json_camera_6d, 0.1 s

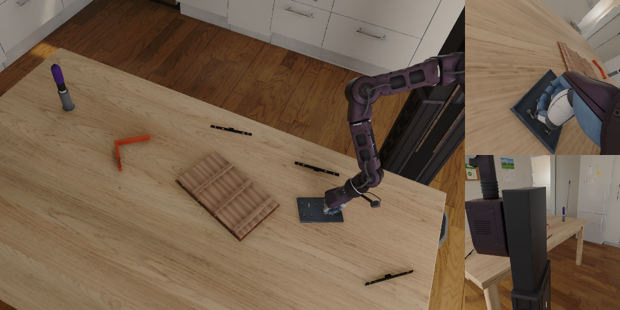R 334 196 1395, -6 62 79, -97 14 -18, 0, tips 15 34 90, 16 44 91, 5 38 53, -8 36 47, -18 35 43. Base. Camera 1208, 6 -62 -79
{"arm": {"position": [0.334, 0.196, 1.395], "rotation": [0.223, 0.775, -0.591, -0.973, 0.143, -0.180], "gripper": 0.000, "thumb": [0.015, 0.034, 0.090], "index": [0.016, 0.044, 0.091], "middle": [0.005, 0.038, 0.053], "ring": [-0.008, 0.036, 0.047], "little": [-0.018, 0.035, 0.043]}, "base": [0.000, 0.000, 0.000]}

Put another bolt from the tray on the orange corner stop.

{"arm": {"position": [0.334, 0.187, 1.383], "rotation": [0.223, 0.775, -0.592, -0.973, 0.142, -0.181], "gripper": 0.000, "thumb": [0.015, 0.038, 0.088], "index": [0.017, 0.040, 0.089], "middle": [0.005, 0.038, 0.053], "ring": [-0.008, 0.036, 0.047], "little": [-0.018, 0.035, 0.043]}, "base": [0.000, 0.000, 0.000]}
